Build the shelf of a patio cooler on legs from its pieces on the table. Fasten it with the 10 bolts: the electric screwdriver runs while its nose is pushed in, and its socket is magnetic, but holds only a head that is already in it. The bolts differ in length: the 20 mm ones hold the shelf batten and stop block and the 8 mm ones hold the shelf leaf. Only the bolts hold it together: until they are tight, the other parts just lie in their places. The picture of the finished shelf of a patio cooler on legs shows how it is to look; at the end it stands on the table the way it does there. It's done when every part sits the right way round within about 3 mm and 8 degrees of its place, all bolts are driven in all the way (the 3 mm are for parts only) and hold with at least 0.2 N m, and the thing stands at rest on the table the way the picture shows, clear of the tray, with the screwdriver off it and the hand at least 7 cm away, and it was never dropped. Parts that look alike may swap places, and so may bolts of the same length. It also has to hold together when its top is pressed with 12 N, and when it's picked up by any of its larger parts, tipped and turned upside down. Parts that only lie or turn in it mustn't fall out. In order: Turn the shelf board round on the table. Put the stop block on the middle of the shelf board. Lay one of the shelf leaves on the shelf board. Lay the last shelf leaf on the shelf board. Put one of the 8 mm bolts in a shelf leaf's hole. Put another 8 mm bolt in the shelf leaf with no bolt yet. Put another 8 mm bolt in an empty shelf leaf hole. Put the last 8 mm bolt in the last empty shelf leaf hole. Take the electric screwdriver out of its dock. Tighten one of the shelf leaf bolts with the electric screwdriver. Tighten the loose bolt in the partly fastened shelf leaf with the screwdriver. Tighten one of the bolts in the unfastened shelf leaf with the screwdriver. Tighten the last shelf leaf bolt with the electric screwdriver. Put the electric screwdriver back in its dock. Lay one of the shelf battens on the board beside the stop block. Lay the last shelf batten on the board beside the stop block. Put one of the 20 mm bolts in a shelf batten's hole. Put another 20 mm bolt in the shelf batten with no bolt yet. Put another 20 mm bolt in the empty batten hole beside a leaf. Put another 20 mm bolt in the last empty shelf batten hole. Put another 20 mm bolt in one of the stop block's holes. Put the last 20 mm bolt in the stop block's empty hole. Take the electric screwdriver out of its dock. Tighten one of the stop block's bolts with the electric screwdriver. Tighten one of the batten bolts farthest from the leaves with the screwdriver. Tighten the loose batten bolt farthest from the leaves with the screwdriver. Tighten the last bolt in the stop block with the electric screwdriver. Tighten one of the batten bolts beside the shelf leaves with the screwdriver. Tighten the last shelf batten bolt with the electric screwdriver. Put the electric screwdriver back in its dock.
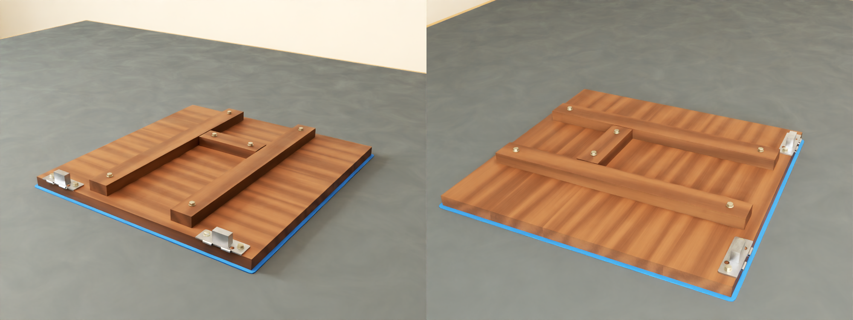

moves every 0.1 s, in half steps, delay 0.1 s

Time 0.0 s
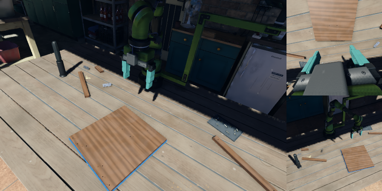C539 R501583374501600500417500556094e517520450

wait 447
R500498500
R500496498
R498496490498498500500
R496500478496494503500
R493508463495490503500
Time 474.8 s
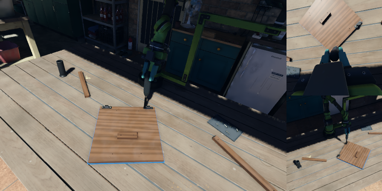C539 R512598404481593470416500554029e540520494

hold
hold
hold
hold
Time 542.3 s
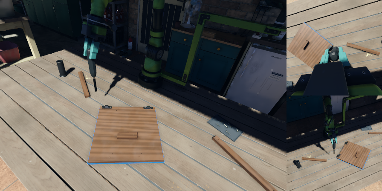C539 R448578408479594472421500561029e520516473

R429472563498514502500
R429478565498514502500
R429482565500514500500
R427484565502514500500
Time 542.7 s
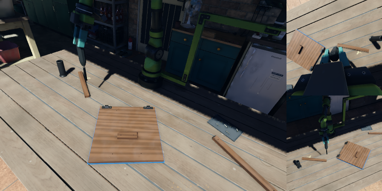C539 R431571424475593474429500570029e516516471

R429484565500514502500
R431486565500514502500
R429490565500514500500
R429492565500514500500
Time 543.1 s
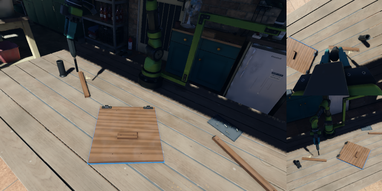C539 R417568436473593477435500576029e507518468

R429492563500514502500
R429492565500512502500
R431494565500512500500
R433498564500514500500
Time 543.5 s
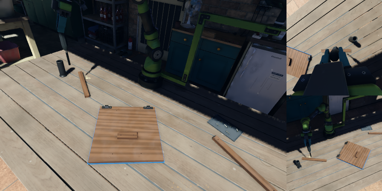C539 R400566452471594480444500583029e494522466

R432500560500514502500
R432502560500514502500
R438506557500514502500
R447510549500512502500
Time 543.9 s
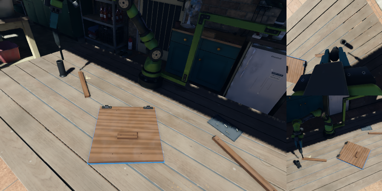C539 R387566464469594483452500588029e478531468

R460518536500508500500
R476528523500506500500
R486536511
R495542503
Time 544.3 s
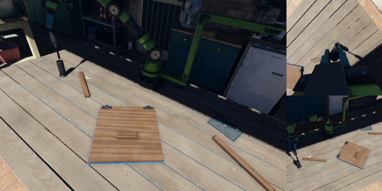C539 R376570474468594486459500591029e469538471

R500546500
R500546500
R498546502
R500546502
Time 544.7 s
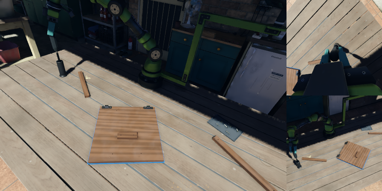C539 R375580475467593486460500591029e470537470

R500546500
R502546500
R502544502
R500536502
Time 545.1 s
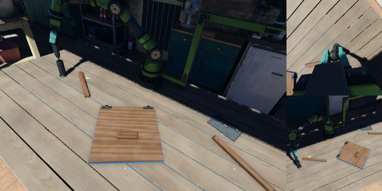C539 R375591475467593486460500592029e470537470

R500526500
R500516500
R500508500
R500504500
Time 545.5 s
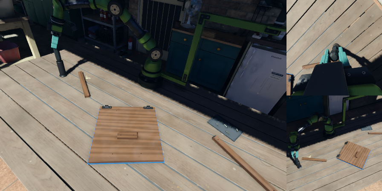C539 R375598475467594486460500592029e470537469

R500502500
hold
hold
hold
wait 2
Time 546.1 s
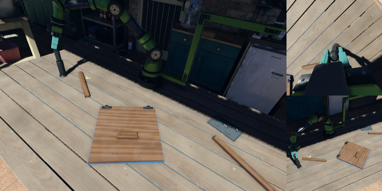C539 R375599475468594486460499592029e470537469

hold
hold
hold
hold
R500502498500500500521
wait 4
R500500502
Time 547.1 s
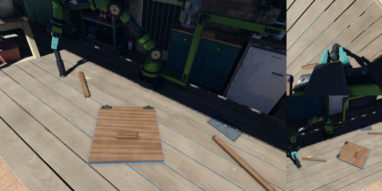C539 R375599475468594487460499592032e469538469

hold
hold
R500498500
R500494500
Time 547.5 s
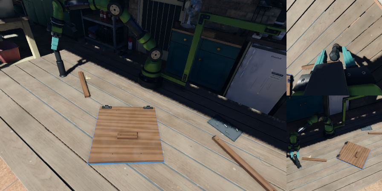C539 R375599475468594486460499592050e470537469

R500486500500500500520
R500474500
R500462500
R500454500
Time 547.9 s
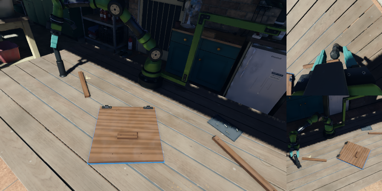C539 R375596475468594486460499592054e470537469

R500450500
R500450500
R500456500
R500468500
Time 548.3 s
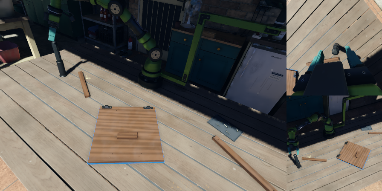C539 R375584475467594486460499591070e470537470

R500480502
hold
R500498500
hold
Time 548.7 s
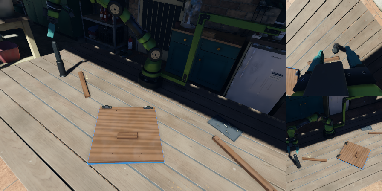C539 R375581475468594486460499591070e470537471

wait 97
R500496500
R500492500500500500484
R507488493500498500500
R515488481500496500500
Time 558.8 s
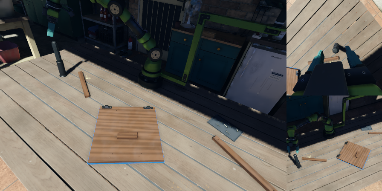C539 R375579475468594486459499591070e470537471

R525492462500492500500
R536498444500486500500
R546504432500484500500
R555506426500484500500
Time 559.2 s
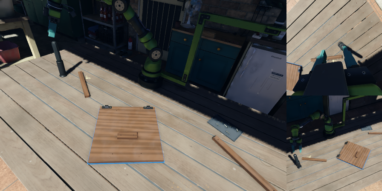C539 R381578465468593484452499588054e475533468

R561506425500482498500
R565506424500482498500
R565506426500482500500
R563506428500482500500
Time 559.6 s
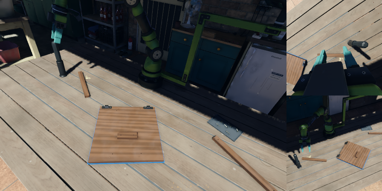C539 R395580449471593480441499581054e488525464

R566506430500482498500
R570508429500482498500
R572506429500484498500
R573504435500484500500
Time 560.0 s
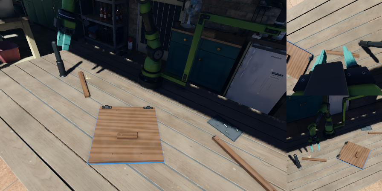C539 R409581433474594476431500572054e499521464

R575504436500482500500
R575506438500482498500
R576506440500482498500
R576506440500482500500
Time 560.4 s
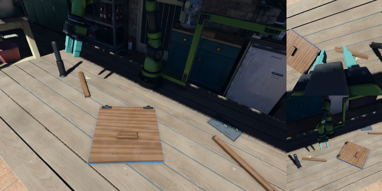C539 R424582421477594473423500564054e508518466

R578506442500484500500
R583508443500484498500
R581510447500482498500
R580510450500482500500
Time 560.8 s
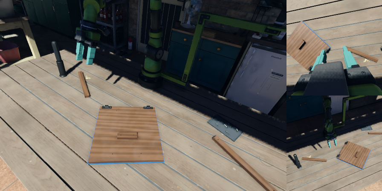C539 R443584406482594470415500552054e515517469

R580508452500482500500
R582508453500482498500
R584506453500482500500
R584506451500484500500
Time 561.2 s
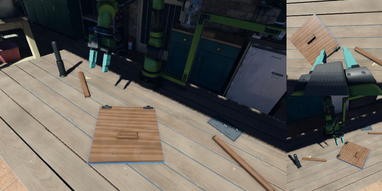C539 R461586396486594468409500540054e519516471

R584508453500484498500
R585510457500482498500
R590512460500482500500
R592512461500482500500
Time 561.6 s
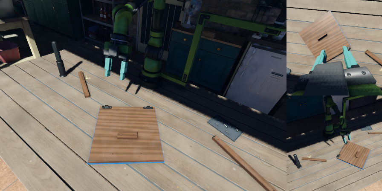C539 R480588385490594467404500528054e521516472

R591510464500482500500
R589512464500484500500
R589512464500484498500
R587514466500482498500
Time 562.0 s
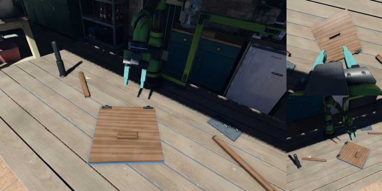C539 R500591377494594466401500516054e522516470

R588516470500482500500
R591514474498482500500
R593514476498484500500
R593514476500484500500
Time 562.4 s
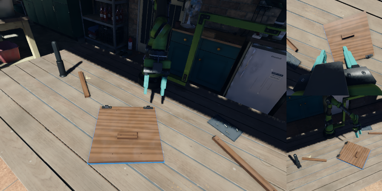C539 R517593372498594465400500504054e522517466

R595516475500482500500
R595516477500482498500
R594518481500482498500
R591520484500484500500
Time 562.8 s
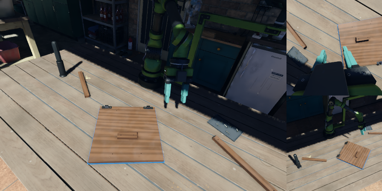C539 R538597366503594466400500491054e522518458

R591524486500484500500
R591526488500482500500
R592528490500482500500
R592532490500482498500
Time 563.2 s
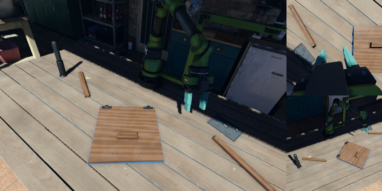C539 R558602363507594467402500478054e524521449

R588538493500482498500
R583544498500482500500
R579550499500482500500
R575556495500484500500
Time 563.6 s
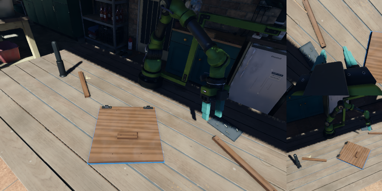C539 R578610362511594468406500465054e530526438

R567562497500484498500
R555568499500484498500
R541568502498484500500
R529560504498488500500
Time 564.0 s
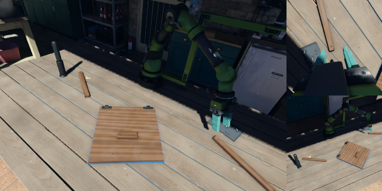C539 R593624361516594470411500454054e537533428

R517546503500492500500
R506528501
R502512500
hold
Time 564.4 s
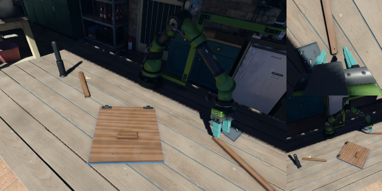C539 R597635361517594471414499448054e540538424

hold
R500500500
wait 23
R500500500500500500484
R500506500
R500514500
R500526502
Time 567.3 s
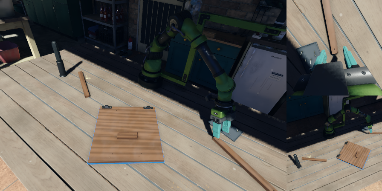C539 R597635361517594471414499448054e541538424

R500536502
R498538502
R498534500
R500526502
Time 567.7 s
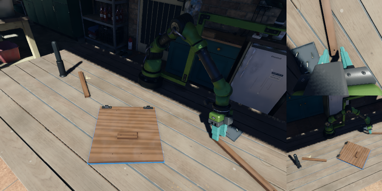C539 R597641362517594471414499448038e542541421

R500516502
R498508500
R498504500
hold
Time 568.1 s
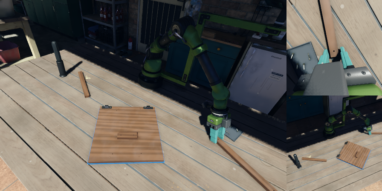C539 R597646362517594471414499448038e544543420

R500500500500500500462
hold
hold
hold
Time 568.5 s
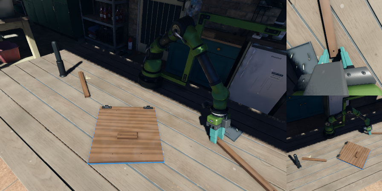C539 R597646362517594471414499448038e544543420

hold
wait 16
R500498500
R500490500
R500480500
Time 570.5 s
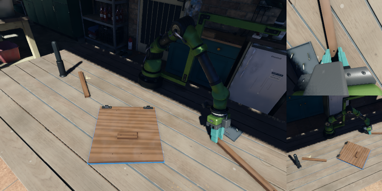C539 R597646362517594471414499448025e544543420

R502468498
R502458498
R502450500500500498500
R500446500
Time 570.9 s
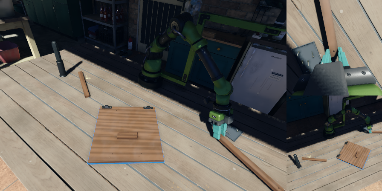C539 R597638362517594471414500448025e542540422

R502444500
R500442500502498502500
R496438499505496503500
R490434500509492506500
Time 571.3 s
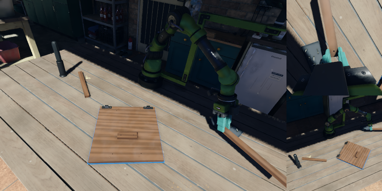C539 R597626362517595473415500447025e539536426

R484430501514488511500
R474428501519486515500
R466428505522484516500
R456432505522482518500
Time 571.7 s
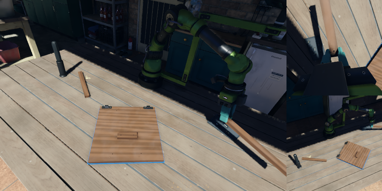C539 R592610362511598486420500439025e536534427

R444436507522482520500
R436442508523482522500
R433448509521482522500
R428458508521482522500
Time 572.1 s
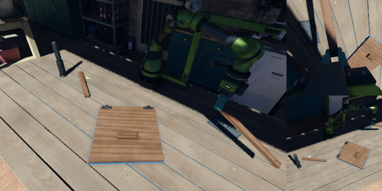C539 R580596364497600503430500429025e537535426

R425464511519482525500
R421468512519482525500
R418468510517482525500
R418472510518482527500
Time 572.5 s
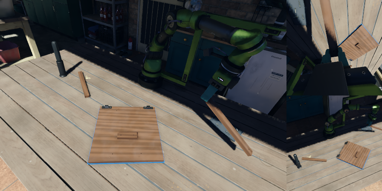C539 R564588367479596516441501420025e537536425

R418474510516482527500
R416478510516480527500
R414480511516480527500
R413480513514482530500
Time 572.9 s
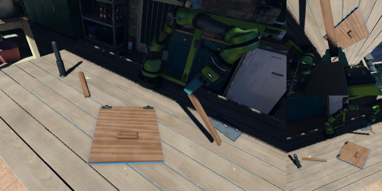C539 R546583369459588523453501412025e537535426

R411482515512482530500
R411484515510480531500
R409488516510480531500
R411488515510482529500
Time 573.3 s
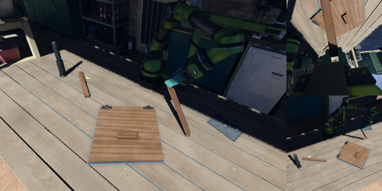C539 R527579373437575523466500406025e536531431

R413488513510482529500
R415488513508482529500
R417490514506482529500
R417492514506480529500
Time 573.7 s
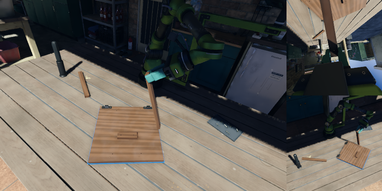C539 R508577376420557517479500402025e532526437

R417494514504480530500
R417496514502482530500
R418498516502482530500
R420500516501482528500
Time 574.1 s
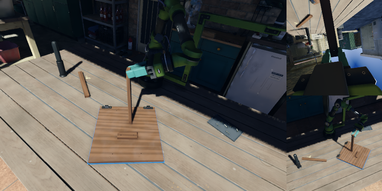C539 R489576380407537506493499400025e528523444

R426502517501484526500
R438506514501486524500
R451510512500488520500
R471510508498492513500
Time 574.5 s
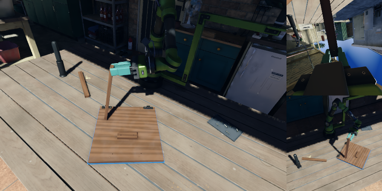C539 R475576383402520496504500400025e525521449

R489508504499496506500
R496506501
R500506500
R500504500
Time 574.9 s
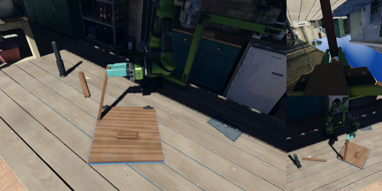C539 R471578384401513492508500400025e525521448

hold
R500502502
hold
hold
